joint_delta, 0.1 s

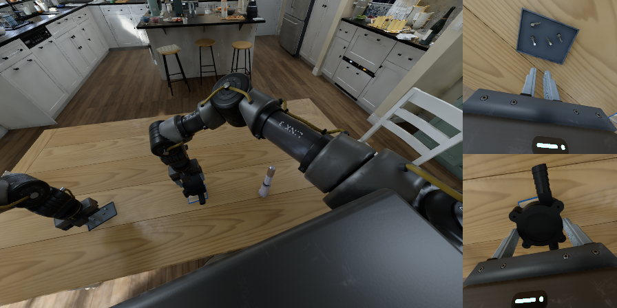R joints 91 -12 -119 76 -67 8 1, 492 22 885, 0 -9 -100, -5 -99 9, 88. L joints 86 50 -124 90 -53 -3 -29, 483 433 822, 0 0 -100, 37 -93 0, 16. Torso joints 801. Base. Camera 121 -26 1490, 59 -22 -78, -35 -94 0

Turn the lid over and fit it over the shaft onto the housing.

R498497499494500501498490 L500500500499500500500500
